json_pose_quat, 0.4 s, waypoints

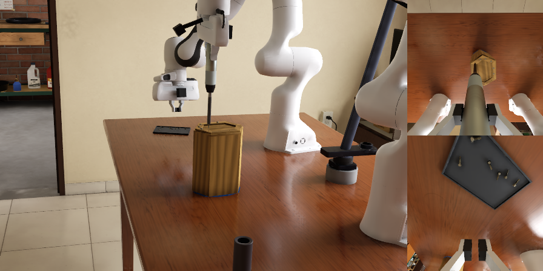R 436 -570 111, 0 27 -96, -95 -31 -8, 9. L 471 44 421, 1 0 -100, 0 -100 0, 31. Camera 859 1435 626, -25 -92 -29, -97 25 3
{"right": {"position": [0.436, -0.570, 0.111], "rotation": [0.110, -0.804, 0.578, 0.080], "gripper": 0.009}, "left": {"position": [0.471, 0.044, 0.421], "rotation": [0.001, 1.000, -0.001, 0.006], "gripper": 0.031}}

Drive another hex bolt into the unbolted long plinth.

{"right": {"position": [0.437, -0.620, 0.079], "rotation": [0.041, -0.929, 0.369, 0.015]}, "left": {"position": [0.471, 0.044, 0.422], "rotation": [0.001, 1.000, -0.001, 0.005], "gripper": 0.022}}
